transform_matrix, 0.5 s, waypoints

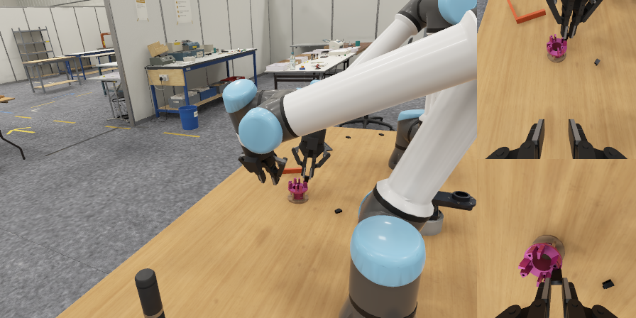R 350 -30 108, 8 24 -97, -96 -26 -14, 14. L 383 210 193, 0 -43 -90, -100 0 0, 31. Camera 34 938 586, 48 -79 -38, -87 -49 -8
right matrix: 0.286 -0.955 0.078 0.350 -0.935 -0.260 0.243 -0.030 -0.212 -0.142 -0.967 0.108; gripper: 0.014
left matrix: 0.003 -1.000 -0.002 0.383 -0.901 -0.002 -0.433 0.210 0.433 0.003 -0.901 0.193; gripper: 0.031

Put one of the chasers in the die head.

right matrix: 0.286 -0.955 0.079 0.354 -0.934 -0.260 0.244 -0.029 -0.212 -0.143 -0.967 0.102; gripper: 0.008
left matrix: 0.003 -1.000 -0.002 0.383 -0.901 -0.002 -0.434 0.210 0.434 0.003 -0.901 0.193
